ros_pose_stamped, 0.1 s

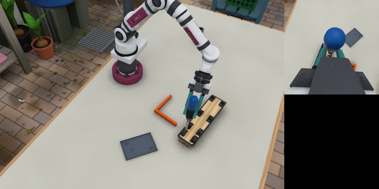R 433 -212 945, 5 -64 -77, -100 -7 0, 29. Camera 539 -804 1764, -31 55 -78, 87 49 1
pose: {position: {x: 0.4331, y: -0.2120, z: 0.9449}, orientation: {x: 0.687, y: -0.642, z: 0.249, w: 0.231}}
gripper: {position: 0.0290}

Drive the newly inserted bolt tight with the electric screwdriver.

pose: {position: {x: 0.4331, y: -0.2120, z: 0.9509}, orientation: {x: 0.687, y: -0.642, z: 0.250, w: 0.232}}
gripper: {position: 0.0001}
